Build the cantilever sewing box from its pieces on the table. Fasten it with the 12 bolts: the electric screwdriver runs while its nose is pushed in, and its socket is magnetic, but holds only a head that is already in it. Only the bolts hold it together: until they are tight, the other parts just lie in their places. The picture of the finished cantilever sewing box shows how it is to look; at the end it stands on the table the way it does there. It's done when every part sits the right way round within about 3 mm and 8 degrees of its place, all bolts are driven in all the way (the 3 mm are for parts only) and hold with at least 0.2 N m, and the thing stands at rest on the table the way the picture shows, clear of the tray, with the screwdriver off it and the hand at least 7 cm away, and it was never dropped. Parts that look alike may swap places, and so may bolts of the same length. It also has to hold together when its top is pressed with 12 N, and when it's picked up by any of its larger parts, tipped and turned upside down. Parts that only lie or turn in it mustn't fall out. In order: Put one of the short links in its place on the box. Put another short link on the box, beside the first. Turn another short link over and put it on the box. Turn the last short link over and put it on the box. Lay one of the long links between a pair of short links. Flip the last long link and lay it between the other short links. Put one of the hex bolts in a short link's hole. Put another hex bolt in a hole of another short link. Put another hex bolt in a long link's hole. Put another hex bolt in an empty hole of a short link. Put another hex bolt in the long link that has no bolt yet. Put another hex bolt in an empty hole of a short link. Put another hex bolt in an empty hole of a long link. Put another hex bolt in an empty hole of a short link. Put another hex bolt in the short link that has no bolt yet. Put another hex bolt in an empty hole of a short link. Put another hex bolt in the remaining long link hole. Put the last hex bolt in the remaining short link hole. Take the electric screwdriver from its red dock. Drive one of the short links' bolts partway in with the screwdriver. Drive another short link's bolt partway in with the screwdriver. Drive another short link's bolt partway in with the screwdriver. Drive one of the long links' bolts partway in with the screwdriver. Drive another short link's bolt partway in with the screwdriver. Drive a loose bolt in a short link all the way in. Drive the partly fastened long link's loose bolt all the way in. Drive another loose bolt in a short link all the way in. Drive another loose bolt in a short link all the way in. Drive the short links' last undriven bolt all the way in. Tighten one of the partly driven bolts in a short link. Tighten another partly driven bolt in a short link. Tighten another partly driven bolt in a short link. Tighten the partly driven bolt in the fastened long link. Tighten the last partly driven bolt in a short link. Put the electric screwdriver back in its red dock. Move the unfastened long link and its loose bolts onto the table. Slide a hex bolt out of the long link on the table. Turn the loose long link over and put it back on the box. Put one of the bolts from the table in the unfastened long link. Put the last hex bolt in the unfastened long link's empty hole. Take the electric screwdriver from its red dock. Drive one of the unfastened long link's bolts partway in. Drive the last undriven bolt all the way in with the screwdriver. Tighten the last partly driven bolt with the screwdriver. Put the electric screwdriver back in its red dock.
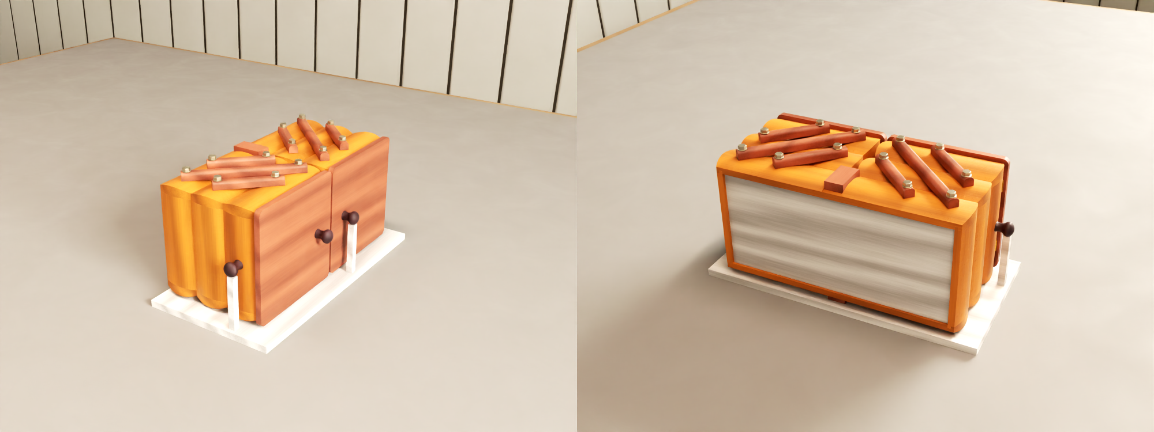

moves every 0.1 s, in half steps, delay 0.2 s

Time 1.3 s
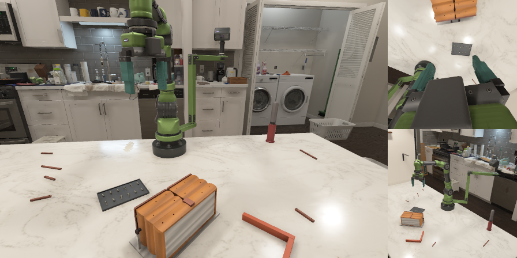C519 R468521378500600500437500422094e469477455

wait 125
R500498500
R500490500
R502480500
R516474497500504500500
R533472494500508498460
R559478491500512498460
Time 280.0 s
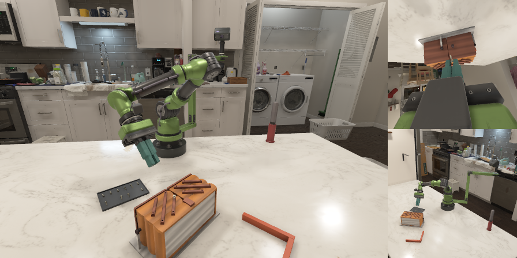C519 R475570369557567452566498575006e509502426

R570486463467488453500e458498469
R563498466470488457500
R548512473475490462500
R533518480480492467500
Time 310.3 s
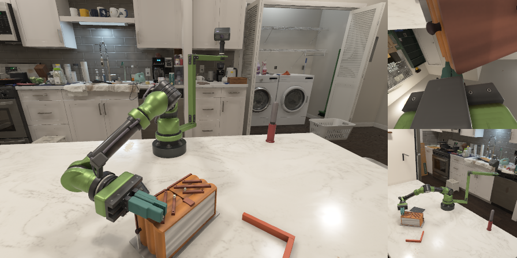C519 R484575328592514465536496593006e478526396

R500502498
hold
hold
R502500500
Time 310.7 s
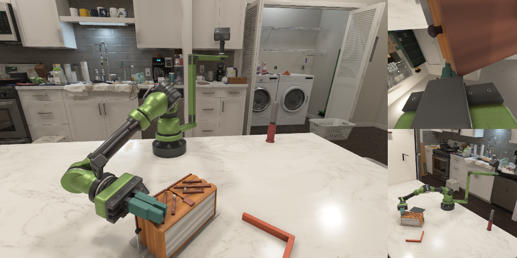C519 R484575328592514465536495593006e478527396

R502500502
R500500502
R498500502
hold
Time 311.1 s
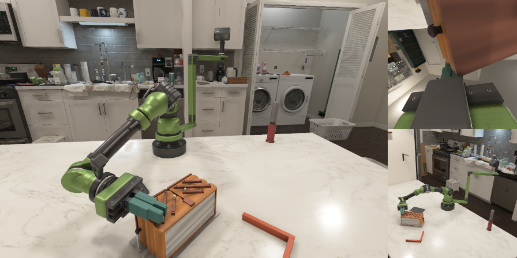C519 R484575328592514464537496593006e478526396

R498500500
R500500498
hold
R500500502
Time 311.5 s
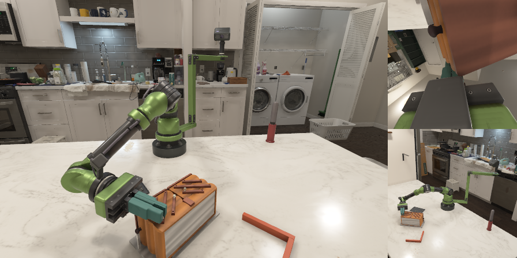C519 R484575328592514465536496593006e478526396

hold
hold
hold
hold
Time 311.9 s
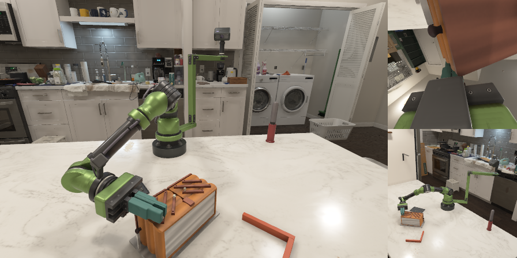C519 R484575328592514464537496593006e478526396

hold
hold
hold
hold
